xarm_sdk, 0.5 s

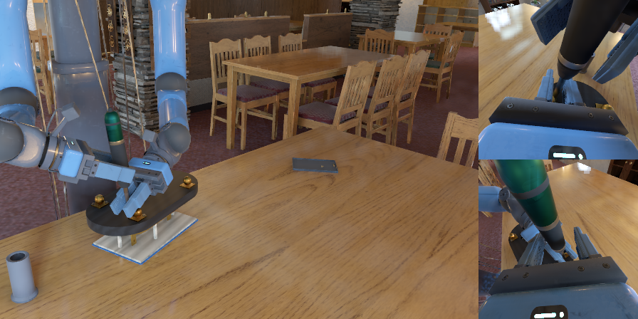R 516 -117 216, 14 91 -40, 99 -14 3, 60. L 528 -127 136, 47 -79 -38, -87 -50 -5, 22. Base. Camera 1291 -403 573, -74 55 -38, 58 81 3
right.set_servo_cartesian([516.0, -117.5, 216.4, 175.6, -66.3, 86.1])
right.set_gripper_position(538)
left.set_servo_cartesian([527.9, -127.0, 136.4, -173.0, -67.4, -66.7])
left.set_gripper_position(196)
base.move(0.0, 0.0, 0.0)

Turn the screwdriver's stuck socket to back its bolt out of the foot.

right.set_servo_cartesian([515.9, -117.5, 216.6, 175.6, -66.3, 86.1])
left.set_servo_cartesian([524.0, -130.0, 136.3, -173.9, -67.7, -80.8])
